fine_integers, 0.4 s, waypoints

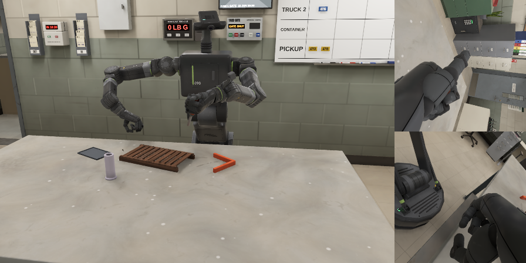R 302 -357 39, -1 5 -100, -29 96 6, 3, tips 18 34 106, 18 60 108, 6 43 74, -10 40 66, -21 39 59. L 761 2 354, 23 -93 28, -81 -2 59, 0, tips 68 -94 80, 22 -38 70, 5 -32 59, -11 -31 59, -28 -41 71. Base. Camera 1976 270 618, -94 -16 -31, -16 99 -1
30203,-35663,3932,4614,-30995,-862,293,1758,3398,10606,1830,6035,10794,581,4348,7386,-997,3998,6587,-2134,3918,5939,76062,243,35361,12745,-4386,9832,0,6789,-9392,7982,2200,-3831,6959,514,-3204,5898,-1090,-3060,5912,-2790,-4067,7105,0,0,0

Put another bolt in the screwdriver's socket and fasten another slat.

30207,-35651,3927,4569,-30988,-863,362,1761,3353,10632,1825,5989,10783,621,4305,7273,-1000,3989,6586,-2088,3913,5876,76055,386,35400,12791,-4382,9810,0,6476,-9535,8010,2266,-4058,6433,509,-3533,5541,-1105,-3311,5546,-2819,-4174,6963,-13,-478,108
